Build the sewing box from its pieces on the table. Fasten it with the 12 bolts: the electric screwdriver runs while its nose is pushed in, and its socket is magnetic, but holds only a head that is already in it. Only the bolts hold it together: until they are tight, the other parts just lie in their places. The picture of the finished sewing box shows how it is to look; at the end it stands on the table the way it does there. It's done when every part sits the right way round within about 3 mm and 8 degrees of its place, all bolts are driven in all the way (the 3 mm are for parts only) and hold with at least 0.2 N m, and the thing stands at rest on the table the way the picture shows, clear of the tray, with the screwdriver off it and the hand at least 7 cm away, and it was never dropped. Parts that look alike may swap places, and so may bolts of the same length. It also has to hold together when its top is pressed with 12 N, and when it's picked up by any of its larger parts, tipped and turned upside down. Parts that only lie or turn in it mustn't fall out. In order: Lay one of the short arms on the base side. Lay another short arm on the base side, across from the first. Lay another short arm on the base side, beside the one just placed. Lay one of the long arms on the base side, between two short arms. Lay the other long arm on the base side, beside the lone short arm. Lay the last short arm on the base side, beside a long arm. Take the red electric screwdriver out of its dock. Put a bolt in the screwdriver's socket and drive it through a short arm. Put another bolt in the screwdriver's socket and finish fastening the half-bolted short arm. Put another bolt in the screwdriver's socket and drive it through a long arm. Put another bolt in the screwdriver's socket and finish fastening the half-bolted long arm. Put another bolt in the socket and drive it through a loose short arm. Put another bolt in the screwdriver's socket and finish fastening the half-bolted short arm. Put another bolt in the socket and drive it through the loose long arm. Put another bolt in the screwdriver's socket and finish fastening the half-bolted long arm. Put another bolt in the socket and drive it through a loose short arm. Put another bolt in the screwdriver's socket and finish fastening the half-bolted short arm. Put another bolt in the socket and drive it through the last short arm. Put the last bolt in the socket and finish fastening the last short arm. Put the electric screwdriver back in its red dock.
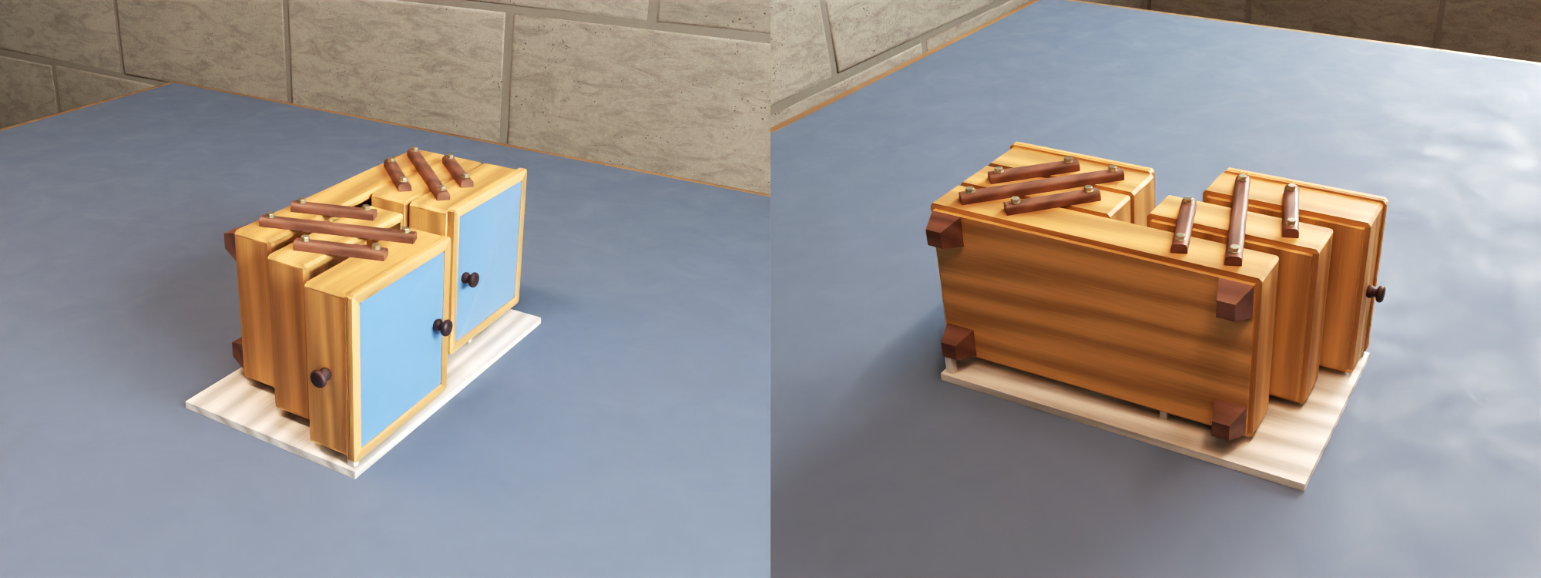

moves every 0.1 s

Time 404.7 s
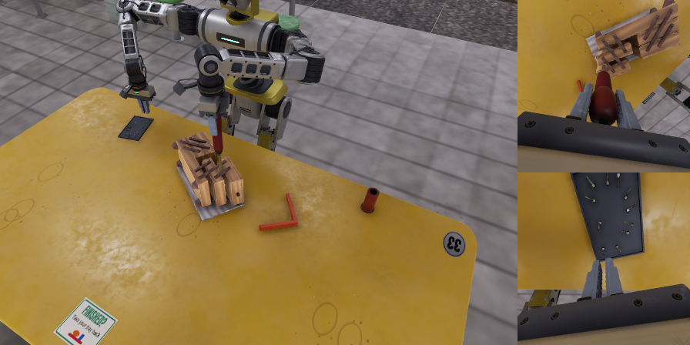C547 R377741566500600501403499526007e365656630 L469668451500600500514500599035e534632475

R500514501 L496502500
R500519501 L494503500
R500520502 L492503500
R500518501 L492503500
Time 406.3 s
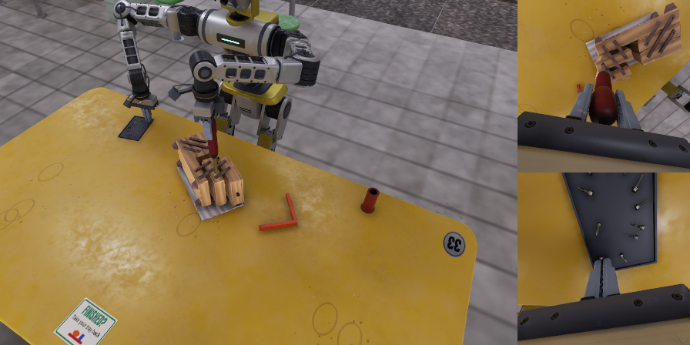C547 R377752566500600500403500526002e363658625 L465672451500600499514501599035e531634475

hold
L500504499
L500504500
hold
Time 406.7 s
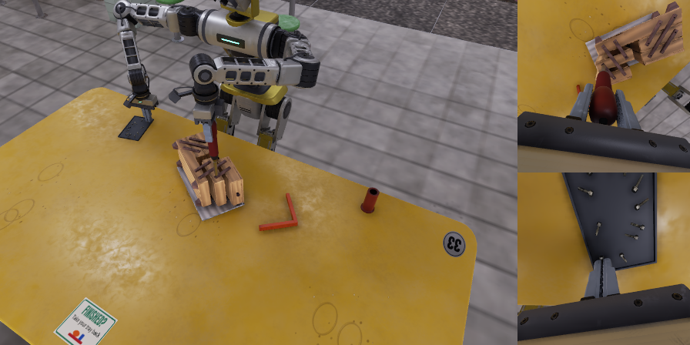C547 R377752566500600500403500526002e363658625 L465674451500600500514500599035e531635474

hold
hold
hold
hold
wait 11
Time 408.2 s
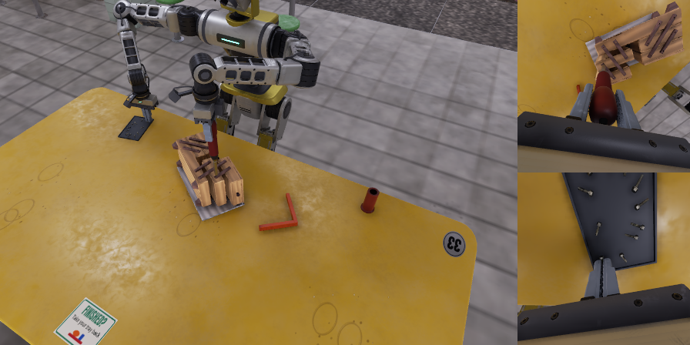C547 R377752566500600500403500526002e363658625 L465674451500600500514500599035e531635475

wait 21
R499500501
R499497501 L500500500
R500491500 L500502500
R502484499499499499500 L500505500
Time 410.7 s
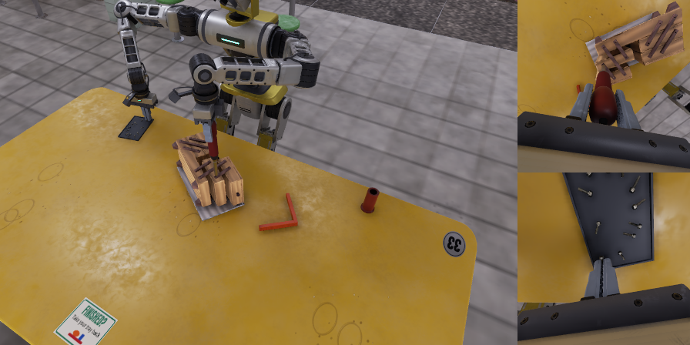C547 R377750566500600500403500526002e363658626 L465674451500600499514501599035e531635474

R504480497497496497500 L500507501
R510479492495492493500 L500508500
R516481487492488489500 L501508500501500501500
R521484482489484485500
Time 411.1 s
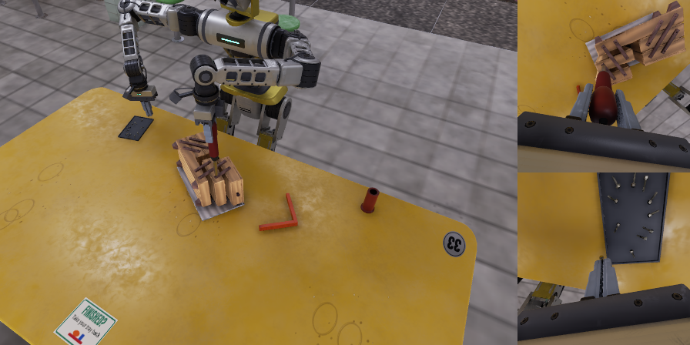C547 R382741563513599491402514511002e366657632 L465675451499600499514501599035e532635474

R524485479487481484500 L500507500
R525485478485480484500
R524485478484481484500
R524486479482482484500
